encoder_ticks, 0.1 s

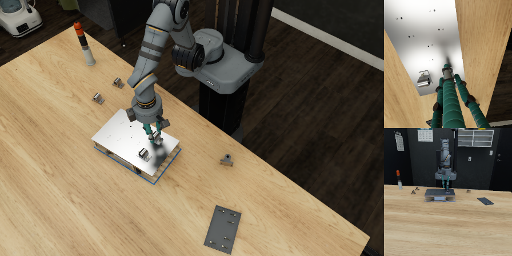R joints -12 -3 13 122 -14 52 51, 495 105 107, 0 0 -100, -77 -64 0, 34. Torso joints 654. Base. Camera 864 641 1080, -42 -38 -83, -67 74 0
1913,2019,2197,3436,1892,2640,2629,34,654,0,0,2048

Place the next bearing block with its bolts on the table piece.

1911,2019,2199,3440,1894,2630,2631,23,654,0,0,2048
